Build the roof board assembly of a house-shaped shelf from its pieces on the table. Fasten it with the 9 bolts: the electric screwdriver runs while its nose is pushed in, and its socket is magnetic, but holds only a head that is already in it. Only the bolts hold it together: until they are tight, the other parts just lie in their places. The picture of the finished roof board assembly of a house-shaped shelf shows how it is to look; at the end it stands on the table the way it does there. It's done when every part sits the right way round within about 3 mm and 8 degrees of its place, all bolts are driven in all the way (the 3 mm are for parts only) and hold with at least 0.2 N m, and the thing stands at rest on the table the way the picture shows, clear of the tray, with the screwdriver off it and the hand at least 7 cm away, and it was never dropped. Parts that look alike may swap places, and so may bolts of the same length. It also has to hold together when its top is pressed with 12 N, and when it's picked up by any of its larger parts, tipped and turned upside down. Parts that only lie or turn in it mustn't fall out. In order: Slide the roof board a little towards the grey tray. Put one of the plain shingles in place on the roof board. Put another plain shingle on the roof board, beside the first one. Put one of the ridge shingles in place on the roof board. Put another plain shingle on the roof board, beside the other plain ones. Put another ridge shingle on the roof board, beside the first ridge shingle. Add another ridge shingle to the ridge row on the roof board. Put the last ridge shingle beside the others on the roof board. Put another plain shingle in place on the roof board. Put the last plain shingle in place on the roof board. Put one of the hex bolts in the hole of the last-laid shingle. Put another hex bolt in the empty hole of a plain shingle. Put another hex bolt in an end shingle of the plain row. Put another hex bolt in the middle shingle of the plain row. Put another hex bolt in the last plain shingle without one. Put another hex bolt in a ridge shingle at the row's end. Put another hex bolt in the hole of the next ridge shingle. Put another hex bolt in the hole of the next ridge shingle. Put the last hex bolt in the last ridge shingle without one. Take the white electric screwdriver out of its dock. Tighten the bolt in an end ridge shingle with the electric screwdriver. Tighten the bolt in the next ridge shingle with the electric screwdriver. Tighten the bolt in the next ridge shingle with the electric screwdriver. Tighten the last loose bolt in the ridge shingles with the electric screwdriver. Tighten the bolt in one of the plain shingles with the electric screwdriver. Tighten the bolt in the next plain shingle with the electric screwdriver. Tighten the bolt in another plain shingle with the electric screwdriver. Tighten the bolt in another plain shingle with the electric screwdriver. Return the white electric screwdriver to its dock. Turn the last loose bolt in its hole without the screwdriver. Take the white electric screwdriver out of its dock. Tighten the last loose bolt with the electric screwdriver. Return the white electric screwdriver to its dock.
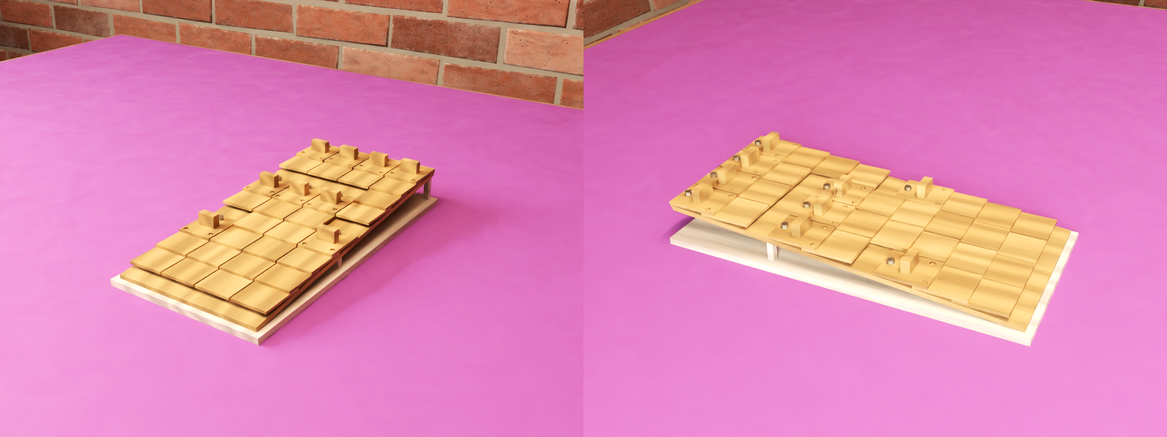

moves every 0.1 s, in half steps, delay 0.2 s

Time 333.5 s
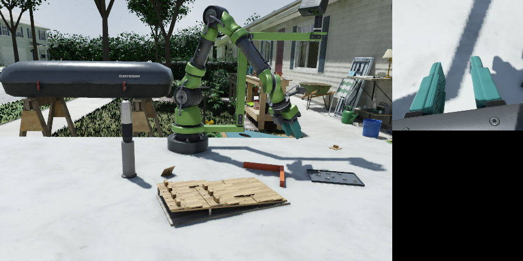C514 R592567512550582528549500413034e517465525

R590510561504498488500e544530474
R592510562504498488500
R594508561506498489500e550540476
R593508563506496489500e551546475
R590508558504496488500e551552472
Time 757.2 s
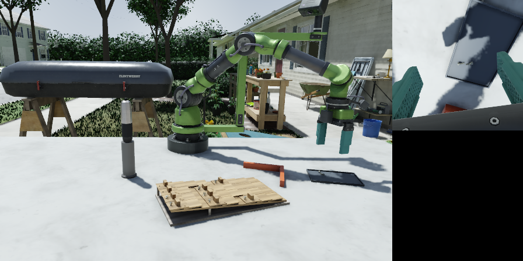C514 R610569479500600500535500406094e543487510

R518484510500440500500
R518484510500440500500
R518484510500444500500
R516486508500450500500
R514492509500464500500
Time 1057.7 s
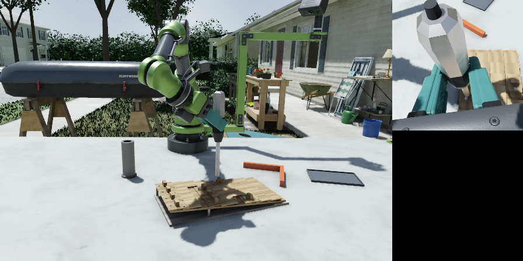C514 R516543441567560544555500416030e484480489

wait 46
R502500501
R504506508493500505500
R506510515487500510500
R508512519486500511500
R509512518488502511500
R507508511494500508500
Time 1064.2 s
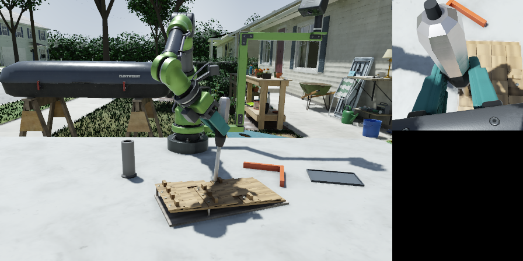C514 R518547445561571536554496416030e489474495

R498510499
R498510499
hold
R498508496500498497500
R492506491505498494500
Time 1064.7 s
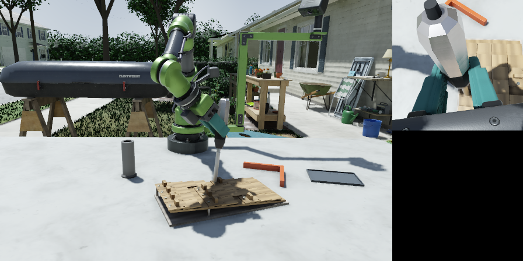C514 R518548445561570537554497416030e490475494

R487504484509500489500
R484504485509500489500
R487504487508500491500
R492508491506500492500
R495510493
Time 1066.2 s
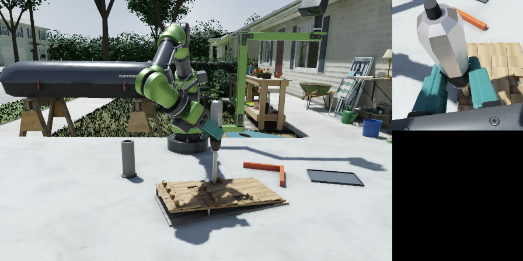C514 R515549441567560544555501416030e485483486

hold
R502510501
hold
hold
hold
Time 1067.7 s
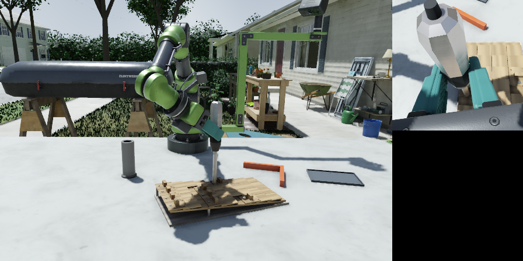C514 R514549441567560544554501416030e485483486

hold
hold
hold
hold
hold
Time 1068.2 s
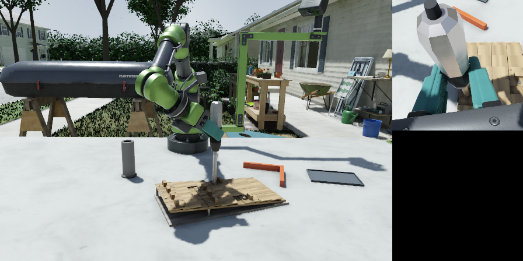C514 R514549441567560544555500416030e485483486

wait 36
R503502503
R506496505496500505500
R517498514490500512500
R526502519486500520500
R530504520484500523500
R529506518484500523500
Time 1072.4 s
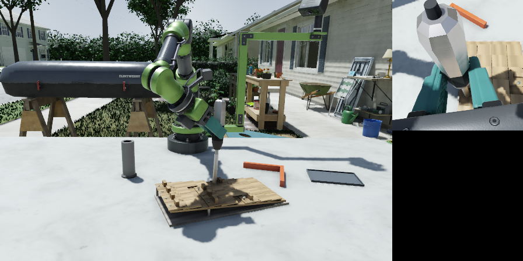C514 R517548443563566541554500416030e487480489

R529508518484498523500
R529510518485498521500
R521508515488500518500
R515506510491500511500
R509500505496500505500
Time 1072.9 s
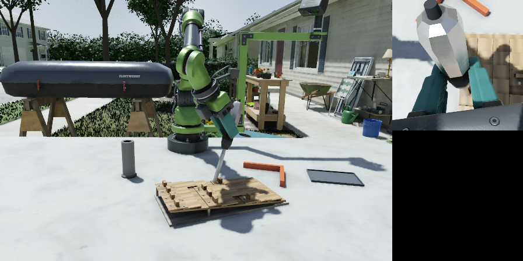C514 R524550448547583531555500416030e496471501

R506494502
R504482501
R504468495501500498500
R507464469506500489500
R512466440514500480500
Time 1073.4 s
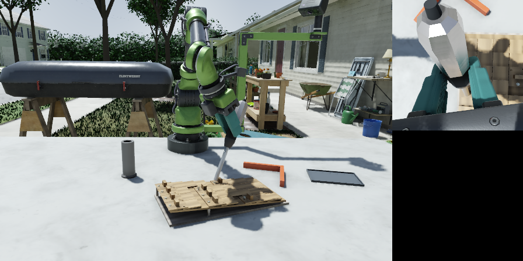C514 R527549449542586527555500416030e498468504

R519476417518500471500
R522484407520500470500
R524492411518500471500
R525498422516500474500
R517506444511502480500
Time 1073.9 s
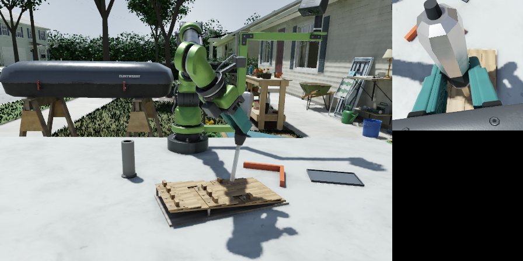C514 R531542430558571539555501417030e495482486

R508514465506502487500
R504512483
hold
hold
hold
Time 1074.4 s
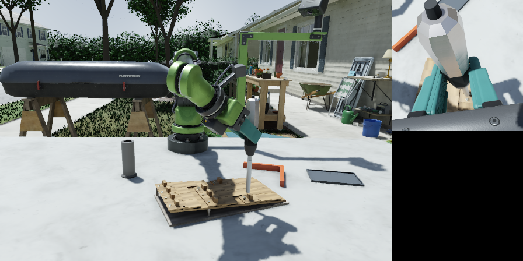C514 R534544419567560544555500416030e493504472

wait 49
R498500499503500500500
R497504495506500502500
R495508491507500504500
R496508489507500504500
R498506490
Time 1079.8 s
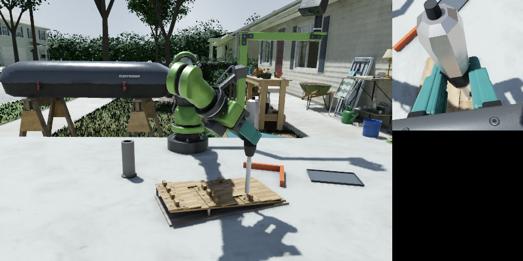C514 R533545418566560545555503416030e493506471

R498504493502500501500
hold
hold
hold
hold
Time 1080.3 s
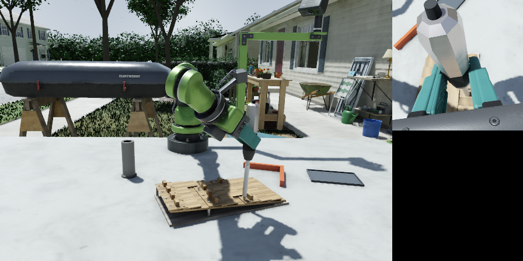C514 R533546417565560547555506417030e493516467

hold
R500500500
hold
R500502500
R500502500
R500504500
R500506500
R499508502
R497510500
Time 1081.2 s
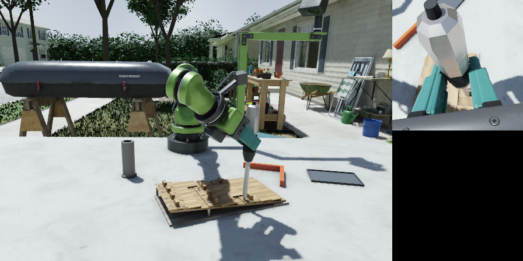C514 R533547416565560547555506417030e493516467

R497510500
R497512500
hold
R497508500
R496508505494500498500
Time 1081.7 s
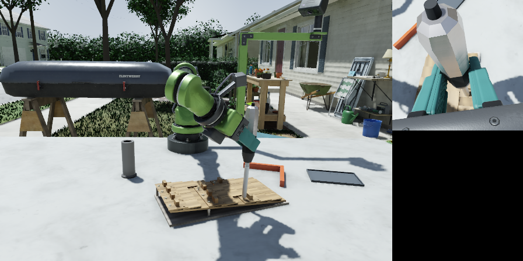C514 R533548417565559547555506416030e493515468

R494510508493500496500
R494508508493500496500
R496510505494500498500
R497512503496500499500
hold
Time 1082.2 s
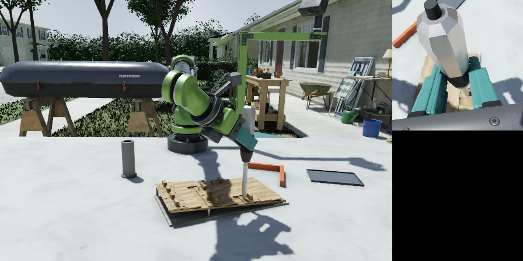C514 R532548419567559545554501416030e491507470

R500510497
hold
hold
hold
hold
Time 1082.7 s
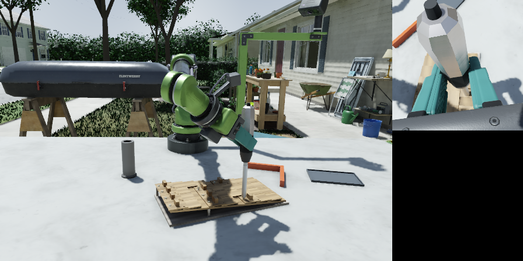C514 R531548419567559544554501416030e491506471

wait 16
R501508506493500499500
R502502517486500499500
R501500524480500499500
R500506526478500498500
R498510519484500497500
R498512509
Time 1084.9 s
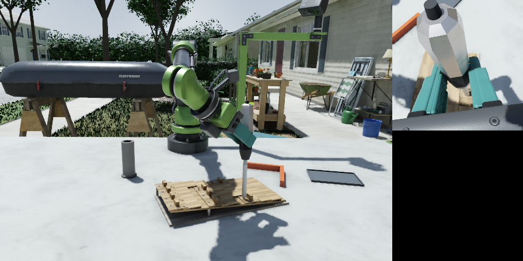C514 R531548422568563537554492416030e491496476

R499512502
R498510499
R498508496504500501500
R499508486510498500500
R500508482514498501500
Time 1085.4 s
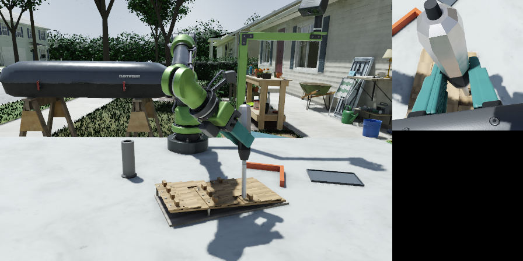C514 R531549424568564534554487417030e491491479

R502508481516500503500
R503508484513502503500
R502510488510500503500
R501510493507500501500
R501510496
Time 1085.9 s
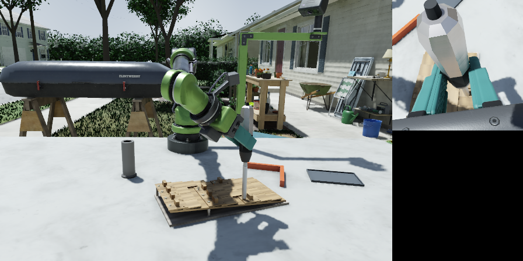C514 R531549420568561542555497416030e491502473

R501510498502500501500
R500510500
hold
hold
hold
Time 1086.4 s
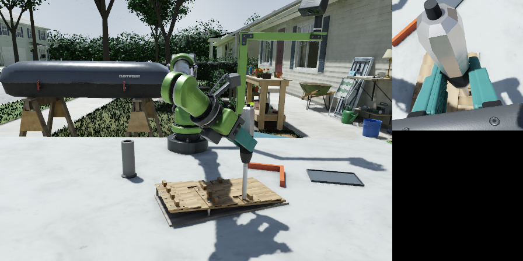C514 R531549419567560544555500416030e491506471

hold
hold
R502510501
hold
R500510500
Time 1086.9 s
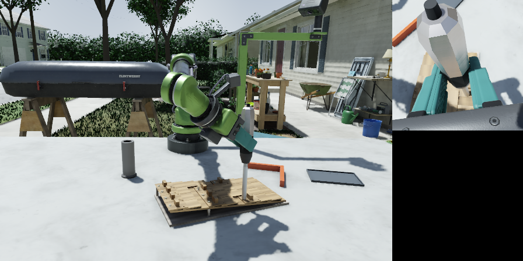C514 R531549419567560544555500416030e491506471

hold
hold
R500510500
hold
hold
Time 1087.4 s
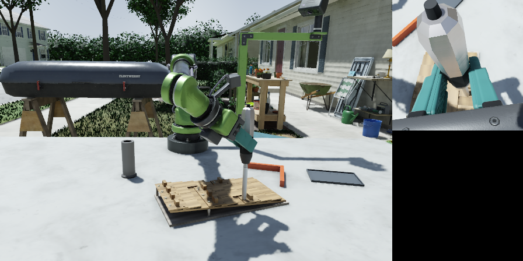C514 R531549419567560544555500416030e491506471

R500510497
hold
R500510500
hold
hold
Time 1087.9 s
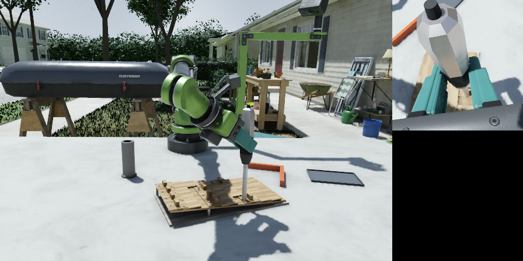C514 R531549418567559544555500416030e491507470

R501510498
hold
R502510501
hold
R500510500
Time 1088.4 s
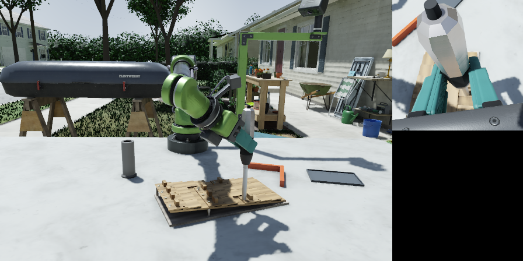C514 R532550418567560544555500416030e491507470

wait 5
R500508500
hold
hold
hold
hold
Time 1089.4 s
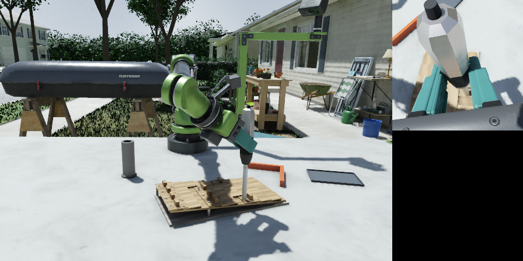C514 R532550419567560544555500416030e491506471

hold
hold
hold
hold
hold
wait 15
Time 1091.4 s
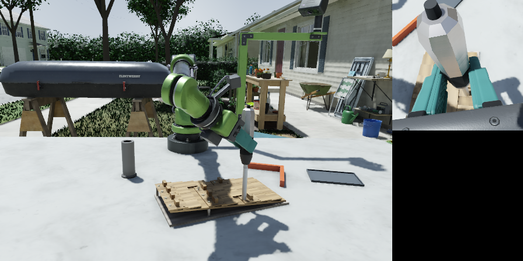C514 R532550419567560544555500416030e491506471

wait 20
R503504500
R504496501497500503500
R514496509492500509500
R524502515488500518500
R530504520485500521500
R532506521484500523500
R530508520484500523500
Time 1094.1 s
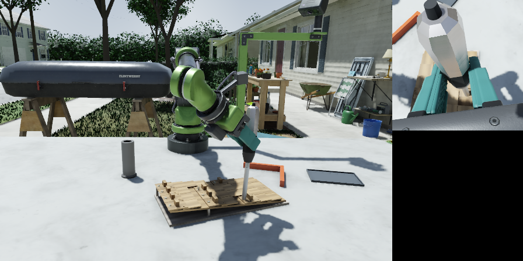C514 R534549420562567541555500416030e494500474

R529510518485500521500
R526508516488500518500
R520508514490498515500
R514502509494498508500
R505494504
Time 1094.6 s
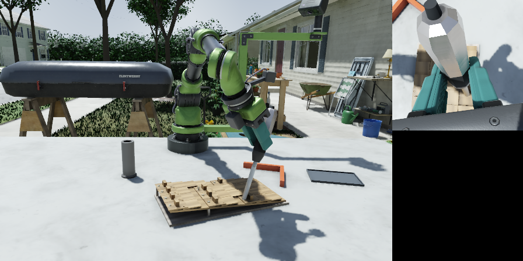C514 R542551425545584529554500416030e504487484

R502484501
R498478499501502498500
R488468496504512495500
R471462492506528489500
R450466485505542484500
